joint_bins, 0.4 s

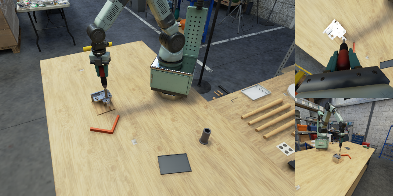R joints 45 23 1 114 0 43 -60, 306 -328 271, 1 0 -100, -28 96 -1, 32. Camera 1030 166 841, -71 -24 -66, -32 95 1

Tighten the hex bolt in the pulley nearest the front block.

128 128 128 128 128 129 128 0
